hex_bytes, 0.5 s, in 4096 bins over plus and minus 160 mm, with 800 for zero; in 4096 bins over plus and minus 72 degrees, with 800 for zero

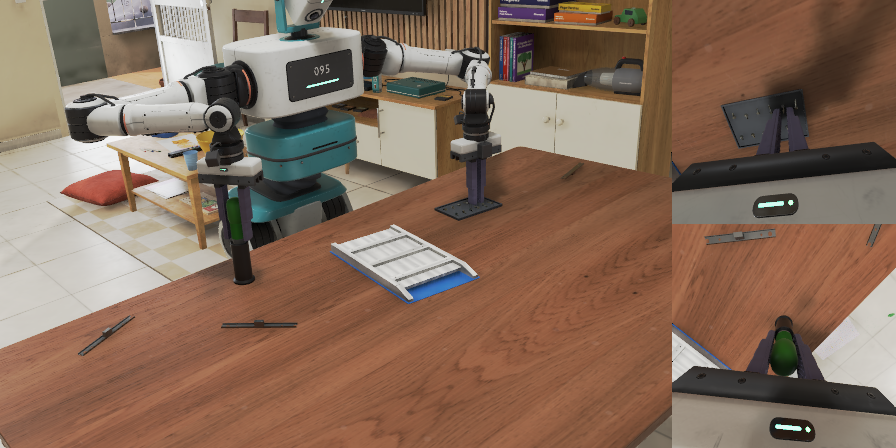R -255 609 1438, -1 100 0, -94 0 34, 35. L 316 706 1792, 0 100 0, 88 0 48, 12. Base. Camera 722, -3 39 92, 100 7 0

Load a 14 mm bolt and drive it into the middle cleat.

8008027F2800800800FFF8027FC80D800800800E8C800800800
